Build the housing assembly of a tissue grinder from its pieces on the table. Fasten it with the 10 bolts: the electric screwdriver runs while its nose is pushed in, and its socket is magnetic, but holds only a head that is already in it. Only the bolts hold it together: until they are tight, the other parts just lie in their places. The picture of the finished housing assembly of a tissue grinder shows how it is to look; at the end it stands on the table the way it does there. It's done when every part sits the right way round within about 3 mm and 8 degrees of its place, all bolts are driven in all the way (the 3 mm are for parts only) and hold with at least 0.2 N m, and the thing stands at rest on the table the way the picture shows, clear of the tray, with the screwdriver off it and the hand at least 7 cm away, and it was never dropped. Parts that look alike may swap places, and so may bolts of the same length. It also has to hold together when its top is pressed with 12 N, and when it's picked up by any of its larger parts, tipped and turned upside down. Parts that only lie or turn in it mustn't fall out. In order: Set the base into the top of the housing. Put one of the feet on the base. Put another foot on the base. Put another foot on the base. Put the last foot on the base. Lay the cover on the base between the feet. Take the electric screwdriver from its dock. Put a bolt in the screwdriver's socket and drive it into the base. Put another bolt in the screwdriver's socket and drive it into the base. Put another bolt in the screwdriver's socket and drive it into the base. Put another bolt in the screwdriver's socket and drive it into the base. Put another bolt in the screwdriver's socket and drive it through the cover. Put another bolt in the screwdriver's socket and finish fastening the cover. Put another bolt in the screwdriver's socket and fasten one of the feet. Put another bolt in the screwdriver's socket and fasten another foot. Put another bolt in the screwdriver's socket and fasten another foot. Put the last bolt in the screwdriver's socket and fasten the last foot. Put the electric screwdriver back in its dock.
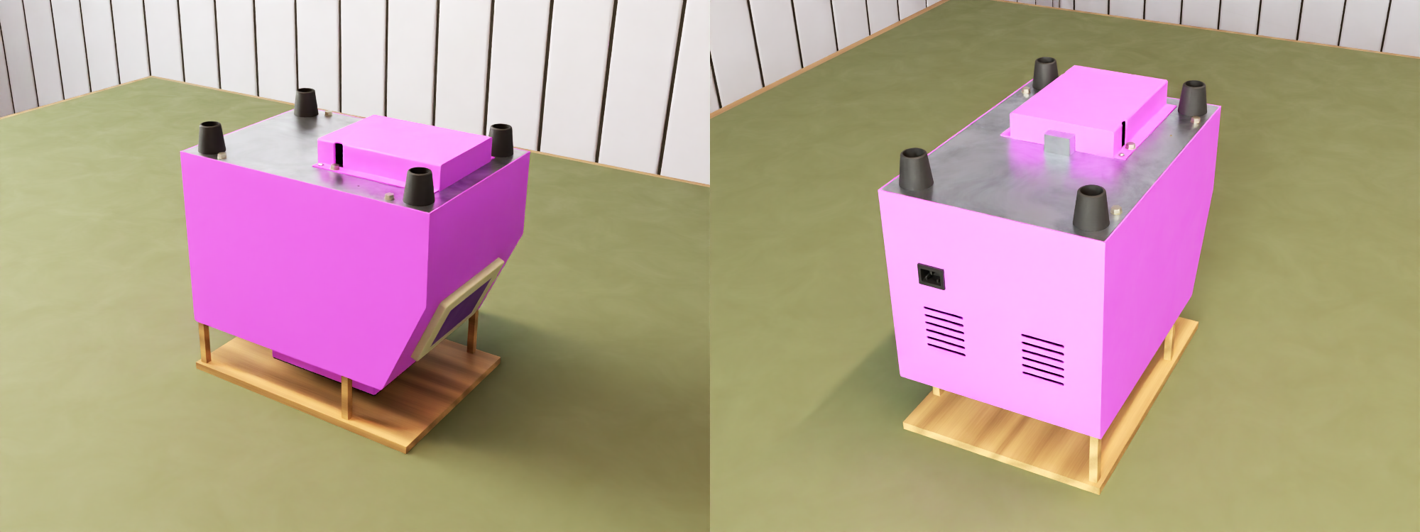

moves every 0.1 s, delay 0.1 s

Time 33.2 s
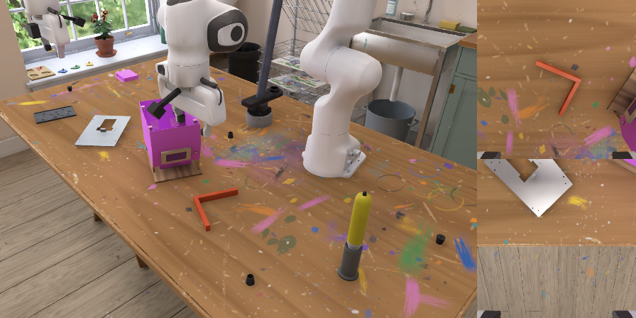C532 R365593548500600499568500427080e435518643 L472611463500600500432500573080e565515525

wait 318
R500500500500500500460
R501503502500496500460
R502507505500491500460
R504513510500483500460
R505520514501474500467
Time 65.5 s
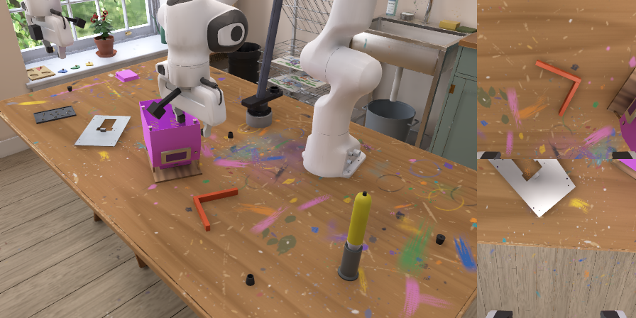C532 R365595549500600499575500433056e436518643 L472611463500600500432500573080e565515525

R506525518501467500500
R507528520501462499500
R508530520501460499500
R509532519501460499500
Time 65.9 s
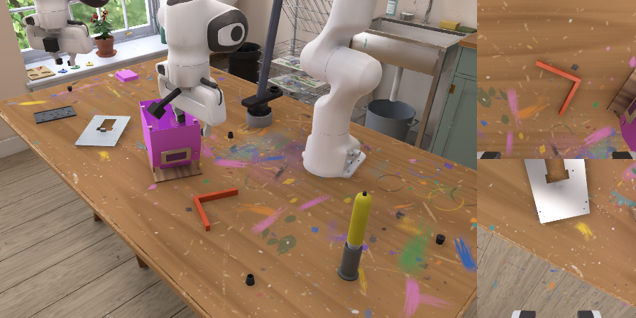C532 R368606557501600501598500480030e438517646 L472611463500600500432500573080e565515525

R509530520501460500500
R509530521501460499500
R509530522501461499500
R508530521501461499500
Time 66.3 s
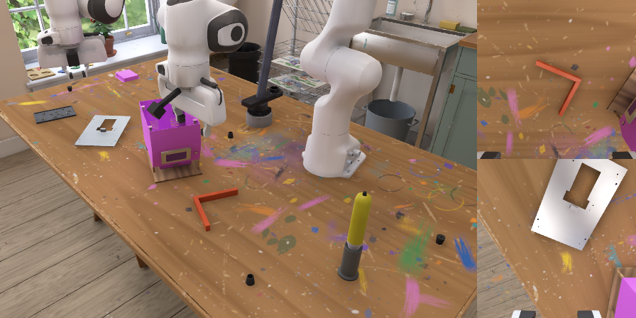C532 R372620566501600503592498540030e439516648 L472611463500600500432500573080e565515525

R508529520500460498500
R509530519501460498500
R509530519501461498500
R509529519501463498500
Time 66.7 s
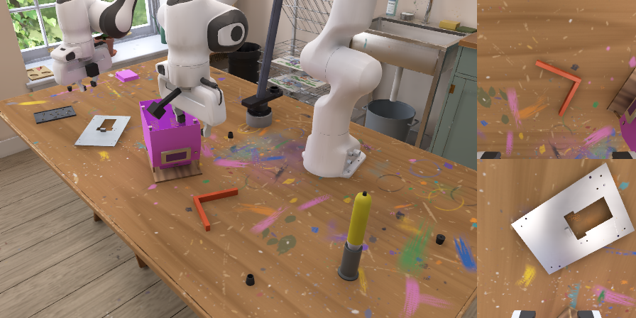C532 R376633574501600504553496585030e439516648 L472611463500600500432500573080e565515525

R507524517501469498500
R506519513500476499500
R503512508500485500500
R501506504500493500500
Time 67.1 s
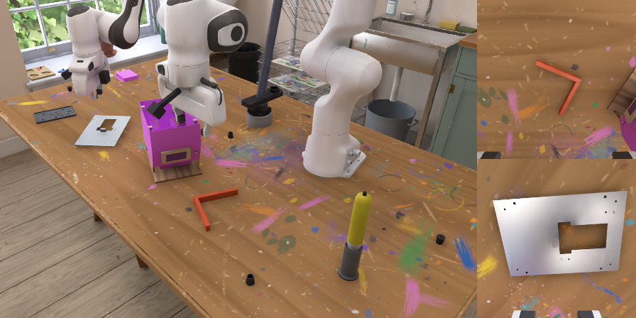C532 R379642581501600505512495599030e437517647 L472611463500600500432500573080e565515525

R500502501
hold
R500500500501500500500
hold
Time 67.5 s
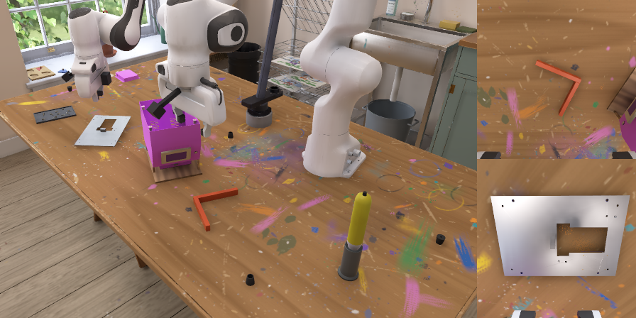C532 R379643581501600505508495600030e437517647 L472611463500600500432500573080e565515525

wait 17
R500501500
R500504500
R500509501
R499518500
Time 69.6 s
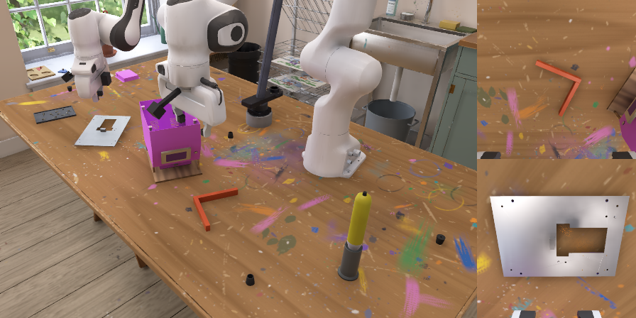C532 R379644581501600506508494600030e436517646 L472611463500600500432500573080e565515525

R497527499
R496535499
R496539499
R497538500
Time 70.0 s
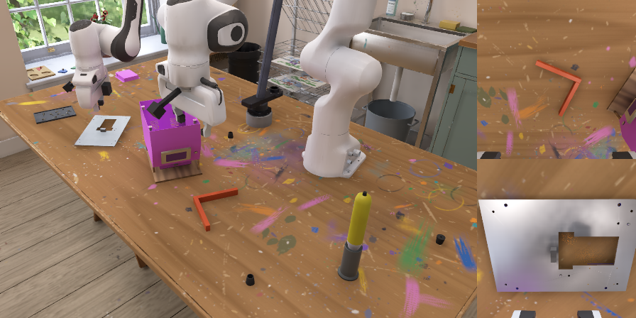C532 R378655581501600506508494600030e430520639 L472611463500600500432500573080e565515525

R498533500
R498526501
R500521502
R500515501
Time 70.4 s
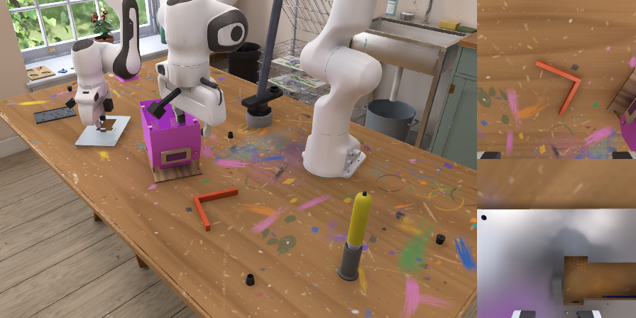C532 R377669581501600506508494599030e421527629 L472611463500600500432500573080e565515525

R501511499
R500508499
R500508501500500500470
R500506501
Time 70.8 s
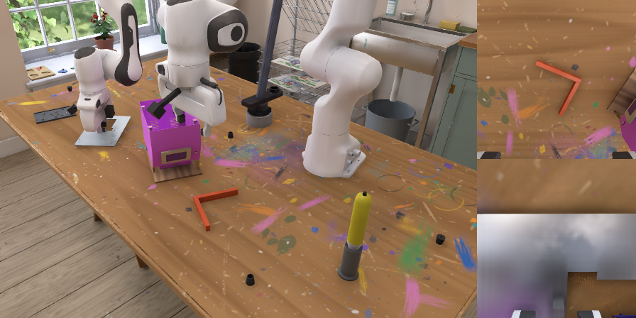C532 R377674581501600506508494600030e418530626 L472611463500600500432500573080e565515525

R500504500
hold
hold
hold
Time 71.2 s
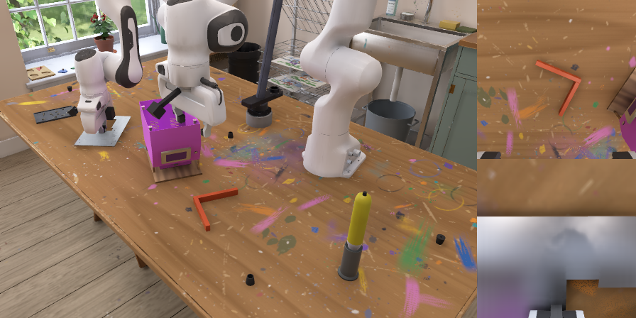C532 R377676581501600506508494600007e417531625 L472611463500600500432500573080e565515525

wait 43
L500500500500500500462
R500499500 L502504496
R500496500 L505509492
R500489500 L510518485
R500480499 L515525479
R502472497500502500500 L520532473
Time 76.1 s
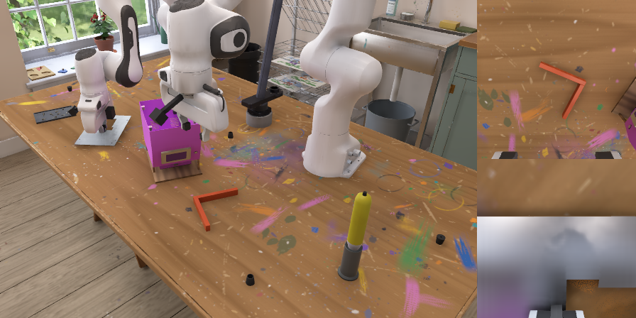C532 R377675581501600506508494600007e417530626 L474614459500600500432500573048e564515524

R505468495500505500500 L521535469
R508465492500510500500 L522537465
R512463489500516501500 L522538462
R517460487500520501500 L523538462
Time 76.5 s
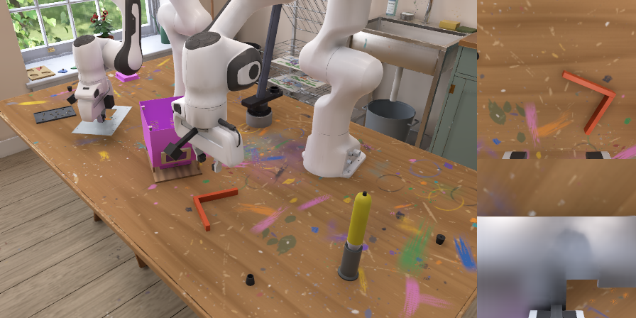C532 R379662579501600505516495599007e425523633 L483629446500600501432499573042e557517516

R521457486500523501500 L522538463
R522457485500524501500 L522538464
R522458484500524501500 L523538465
R523457485500524501500 L522538465
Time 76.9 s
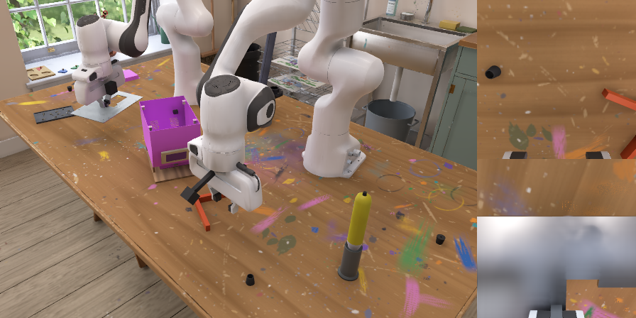C532 R387645574500600504549496587008e437517644 L492645430500600501432499573042e549522503

R525455485499524501500 L521538465
R525456486499524500500 L519535469
R524458486500524500500 L517530474
R523459486500525501500 L511521482
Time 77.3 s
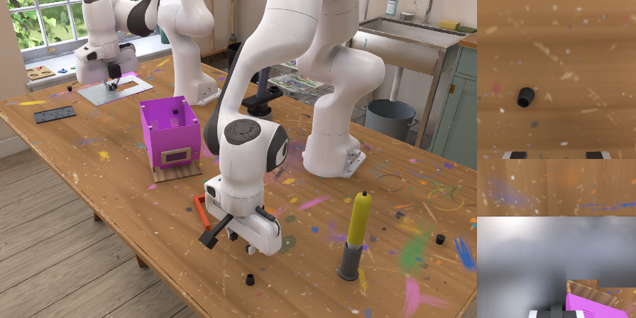C532 R397628568500600503577498563008e447515654 L501661416500600501432499573042e543531489

R522458485500524501500 L506512489
R523460483499524500500 L501504495
R523464482499525500500
R523474483500526501500 L500501500
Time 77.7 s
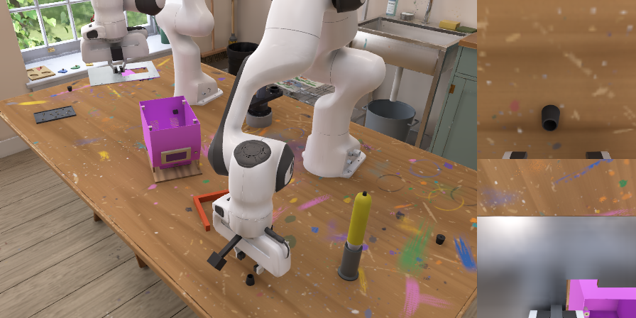C532 R407611561500600502595499530008e454515661 L505668410500600501432499573042e541535484

R522485483500526500500
R523498484499527500500
R524506484499528500500
R526510483499528500500
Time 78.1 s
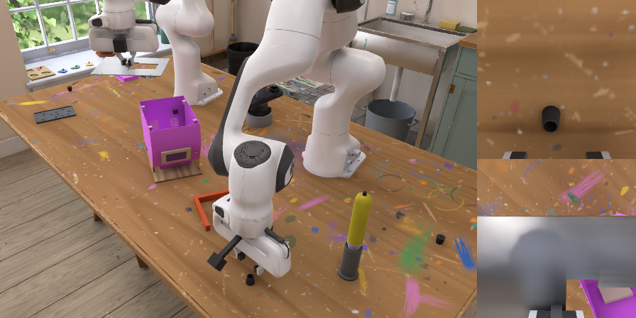C532 R417605554500600502599500489008e456515660 L505668410500600500432500573042e541535483

R527510483499527500500
R527509484499527500500
R526509484499528500500
R526511484499528500500
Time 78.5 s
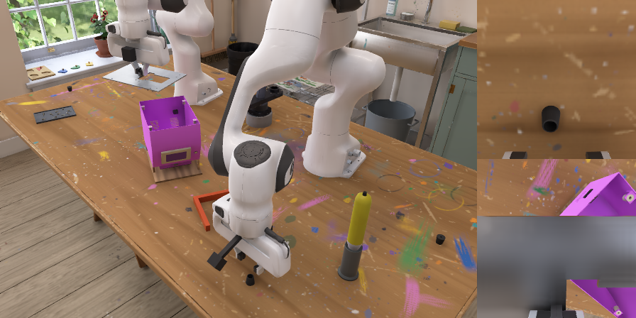C532 R428610547500600501585501447008e455515655 L505668410500600500432500573042e541535484

R526511484499527500500
R525510484499526500500
R524509484498525500500
R520508488499521499500
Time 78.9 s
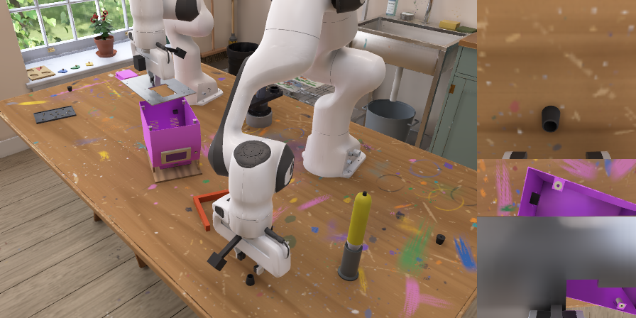C532 R439615540499600501555501417008e453516648 L505668410500600500432500573042e541535484

R514506490499515499500
R508502494499509500500
R504500497
hold
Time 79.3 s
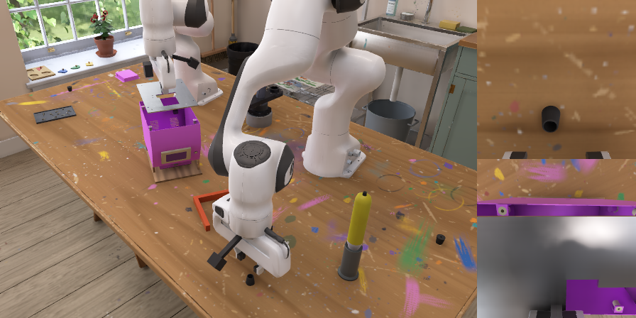C532 R445618536499600500533501405007e451517644 L505668410500600500432500573042e541535484

hold
R500498500
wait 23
R500499500
R500501499499501500500
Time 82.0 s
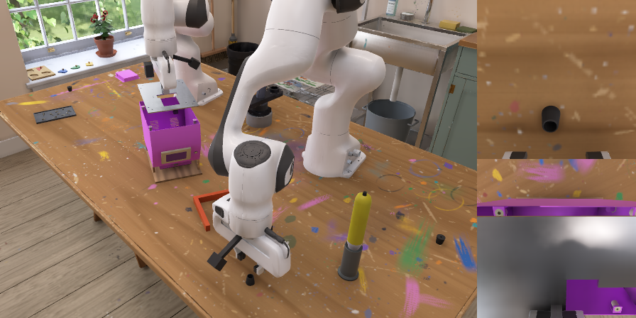C532 R446618535499600500533500405007e451517643 L505668410500600500432500573042e541535484

R500505499
R499510499499500500500
R499514498498500500500
R499515498
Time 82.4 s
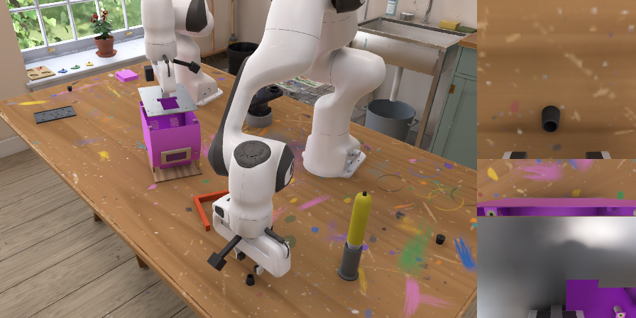C532 R445622535499600499532499405007e450517642 L505668410500600500432500573042e541535484

R499515498498500500500
R500514498
R501511499
R501507500
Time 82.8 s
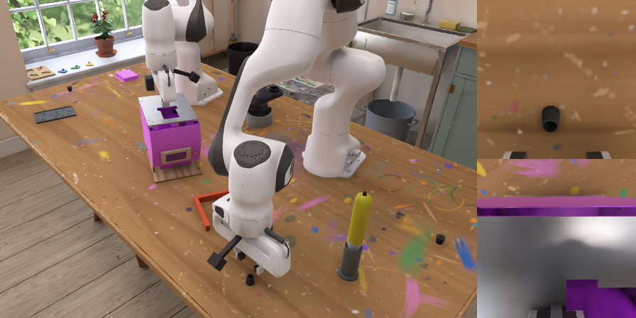C532 R445629534499600497532497405007e447518638 L505668410500600500432500573042e541535484

R500504501
R500503501
R500501500
R500500500
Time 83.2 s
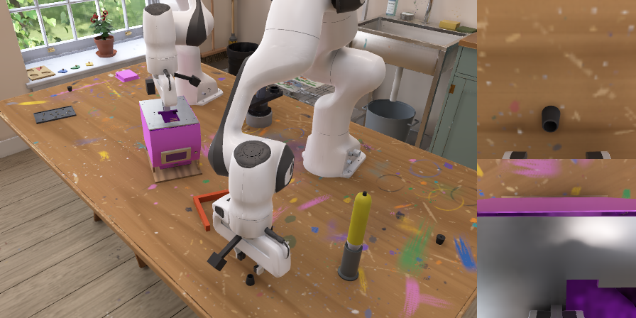C532 R445632534499600497532497405008e446519636 L505668410500600500432500573042e541535484

R500500501
hold
R500500502
R501500503
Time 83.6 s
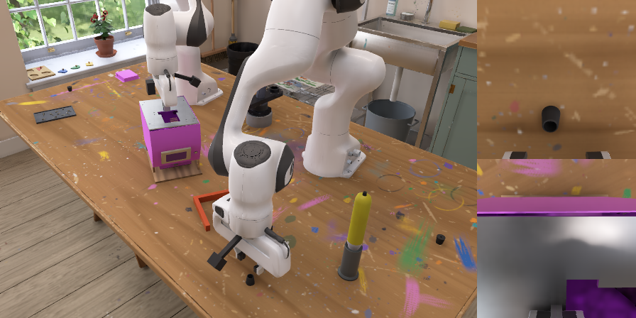C532 R445632535499600496532497405008e446519636 L505668410500600500432500573042e541535484

R501499503
R501499503
R501499502
R501499502500501500500
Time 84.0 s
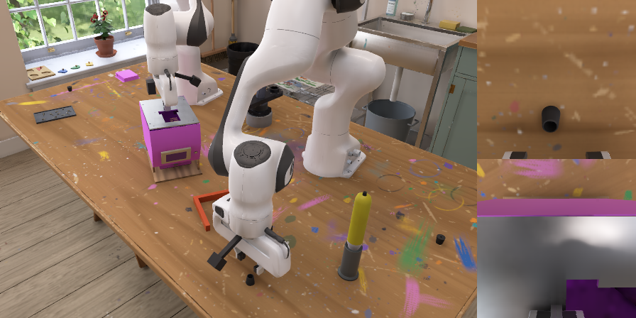C532 R445632535499600496532497405008e446518637 L505668410500600500432500573042e541535484

R501500502
hold
R501501501501500499500
hold
R501501500501500499500
R501501500501500500500
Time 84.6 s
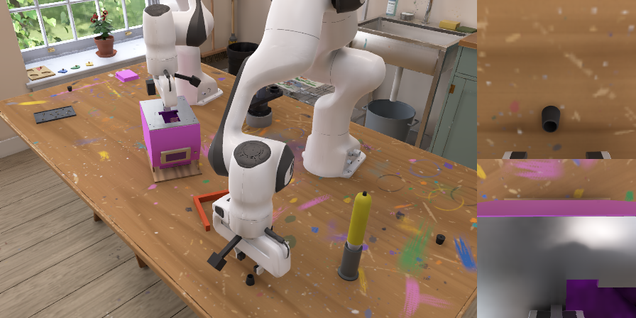C532 R445632535500600498531498405008e446519637 L505668410500600500432500573042e541535484

hold
hold
R501500500
hold
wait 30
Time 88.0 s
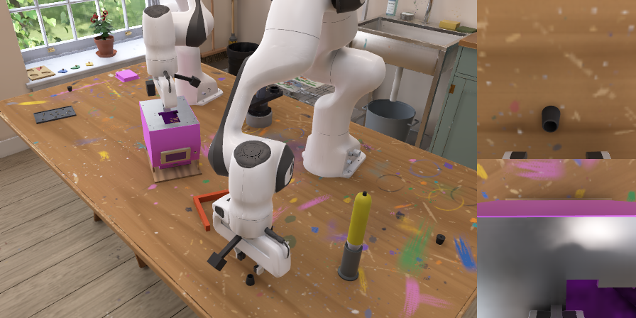C532 R445633535500600499531499405008e445519636 L505668410500600500432500573042e541535484

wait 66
R501502500500500499520
L500504499
L500510498
R501501500 L501515497
L501515496
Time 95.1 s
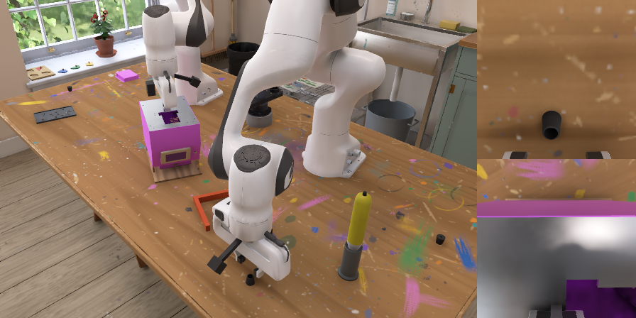C532 R445633535500600499532499405008e445519636 L505671410500600500432499573042e541536482

R501500500 L502513497
R500497500 L501510499
R500489500 L501508499
R500480500 L500508499
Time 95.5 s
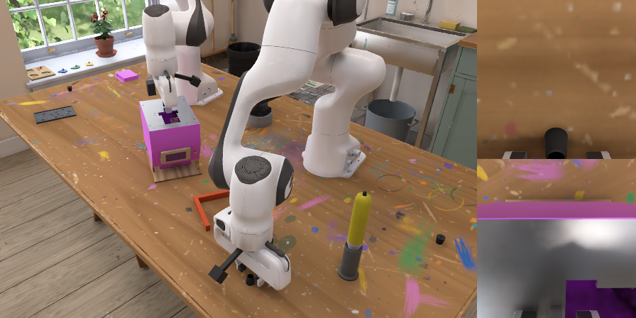C532 R446632536501600499532499405028e445519636 L505676409500600500432499573042e539540479

R500472500 L500507499
R500469500 L499506500
R501479500
hold
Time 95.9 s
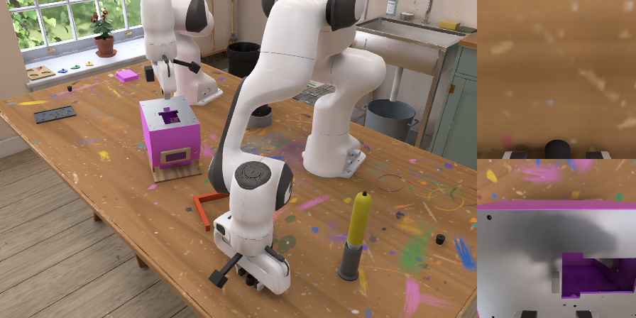C532 R446620535501600498532498405028e450517642 L505679408500600500432500573042e538542477

R500500500 L500500500
L500500500500500500460
L500500500500500500460
L500500501500500500460
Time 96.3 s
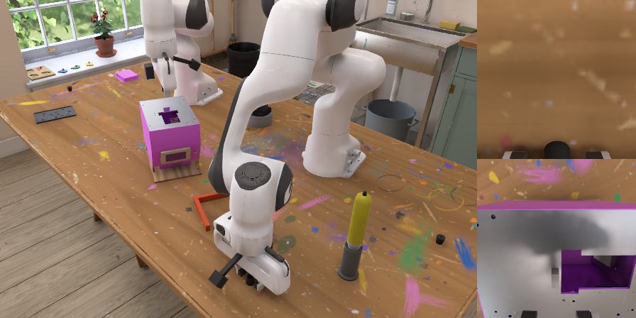C532 R446620535501600499532499405028e450517643 L505679408500600500432500573042e538542477

L500500501500500500461
hold
hold
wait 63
R499500501500500500514 L500499500
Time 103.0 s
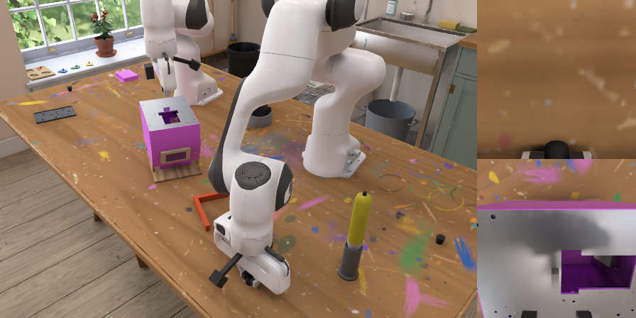C532 R446620535501600499532499405028e450517643 L505679409500600500432500573017e538542477

R495500504 L500495500
R488501510 L500489500
R477502518500501500500 L499482501
R469504525 L496475503
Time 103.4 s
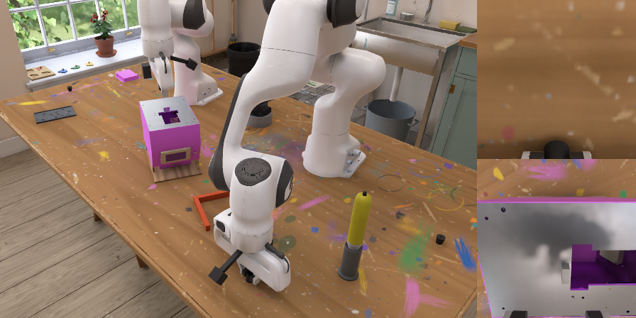C532 R442620539501600499532499405042e451516645 L505676409500600500432500573017e539540478

R462506531 L493471510
R459506536 L489469518
R457505538500501501500 L483469527
R457504537501502501500 L478469534
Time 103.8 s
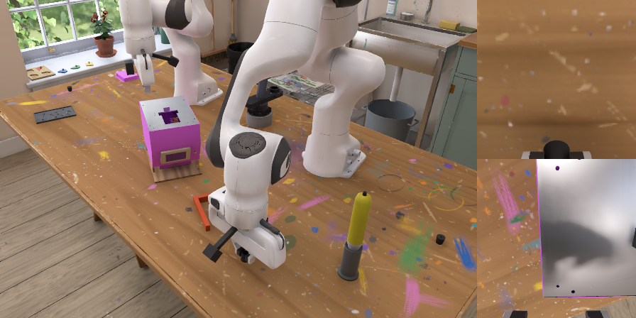C532 R426622553501600498531498405042e455515653 L501663414499600500432500573017e542533486

R458504537 L475470537
R458505536 L473471538
R457506534 L472472539
R457507532500501501500 L472473540
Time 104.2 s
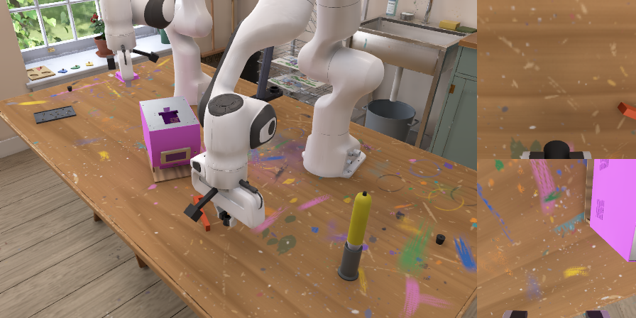C532 R408624568501600499530499405042e457515659 L491650430500600500432500573017e545525499

R456507532500502501500 L472473540
R455507533 L472473539
R456507533 L471472540
R457507534501501501500 L471473541
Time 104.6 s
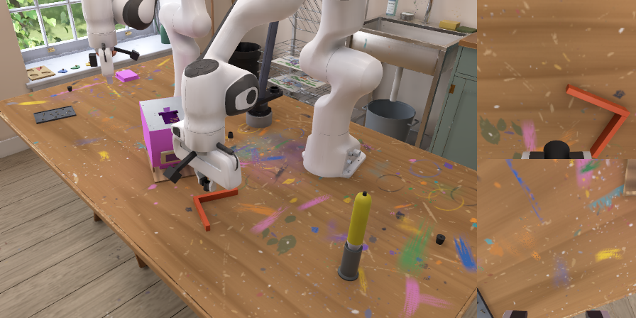C532 R389627583500600498528498404042e455515661 L479639448500600500432500573017e551519510

R458508536 L470476543
R460509538501502500500 L470480544
R464511541 L470486544
R467513543 L470491543
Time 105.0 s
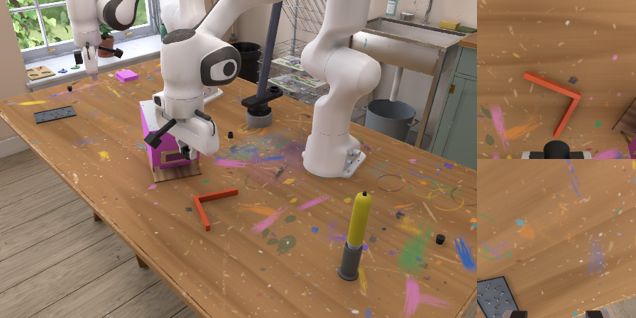C532 R372631599501600499527499404042e450515660 L467629466500600500432500573017e555517518

R471515544500501501500 L470492543
R473517545 L468490544
R473518546501501501500 L467490545
R474518547 L468492545
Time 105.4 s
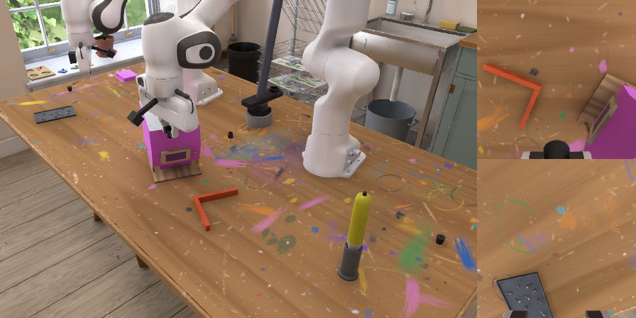C532 R360637618500600499526499404042e444515659 L454625485500600500432500573017e553517521

R475517548501501501500 L470494544
R475516548 L474499541
R474517547500502501500 L480509531
R472518545 L486514520
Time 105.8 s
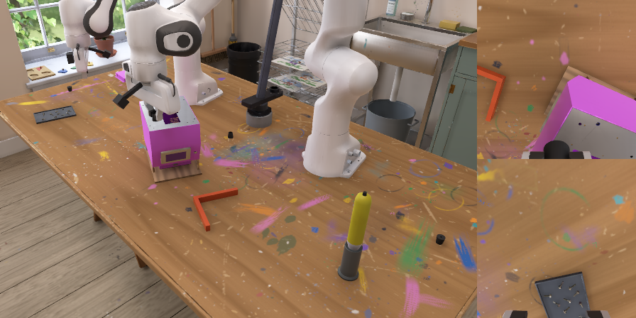C532 R350644638500600499525499403042e435516659 L442624504500600500432500573017e548518523

R470519542501501500500 L494512509
R467519540 L498506503
R464519538501501501500
R462520537
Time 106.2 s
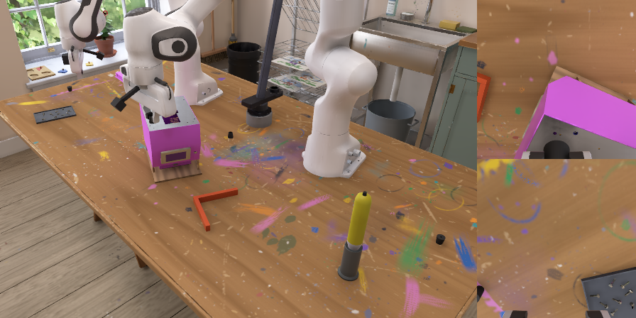C532 R337652657500600499524499403042e421520657 L439628507500600500432500573017e543520522

R462519537501501501500
R464519537
R466518536500501501500
R469517532
